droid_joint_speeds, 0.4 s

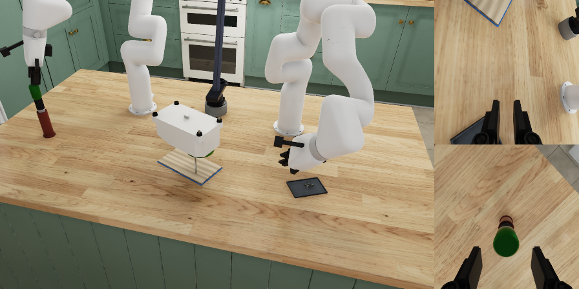R joints 1 -36 -38 142 -30 55 25, 348 -599 259, 19 -20 -96, -70 -71 0, 58. L joints -28 22 11 111 21 88 -105, 441 351 128, -45 -56 -69, -84 2 54, 16. Camera 1362 370 815, -79 -21 -58, -26 97 0

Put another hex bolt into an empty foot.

[0.00, 0.00, 0.00, 0.00, 0.00, 0.00, 0.00, 0.35, -0.36, 0.41, 0.02, -0.27, -0.15, 0.20, -1.33, 0.82]
